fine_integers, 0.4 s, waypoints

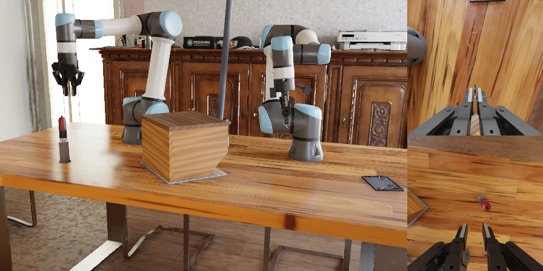R 480 -482 302, 0 0 -100, 11 -99 0, 27. L 345 372 218, 4 11 -99, 97 23 6, 6. Camera 1868 602 491, -92 -33 -22, -34 94 0
48001,-48162,30188,-31363,-1788,-30,2729,34460,37171,21786,-19144,-24349,-1743,596

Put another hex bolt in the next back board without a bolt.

48001,-48173,30193,-31331,-1804,-43,2729,34879,23241,25628,-20387,-25997,981,49
